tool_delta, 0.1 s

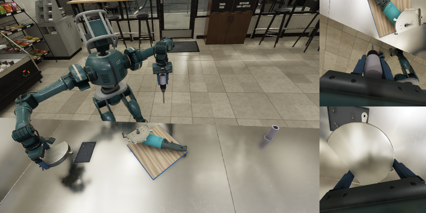R -647 726 429, 0 100 -1, 40 -1 -92, 103. L -8 514 796, 0 100 0, -100 0 -8, 38. Base. Camera 1618, -4 67 74, 100 6 0

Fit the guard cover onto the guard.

R554505485500501500491 L500500499500500500462 B500500500
